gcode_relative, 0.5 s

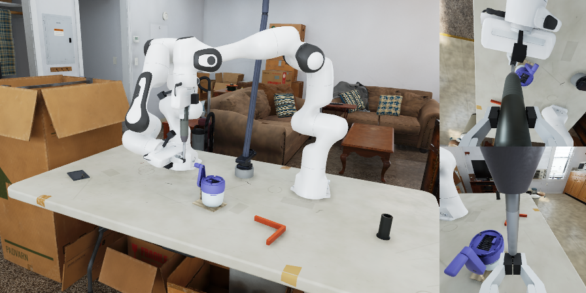R 484 -98 207, 0 98 -18, 100 0 0, 1. L 484 -88 399, 0 0 -100, -98 -19 0, 33. Camera 1617 576 662, -87 -39 -28, -42 91 4

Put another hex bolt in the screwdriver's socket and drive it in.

T1 G91 G1 X0.0 Y0.0 Z0.0 A0.0 B0.0 C0.0 S15.9
T2 G91 G1 X0.0 Y0.0 Z0.0 A0.0 B0.0 C0.0 S20.2
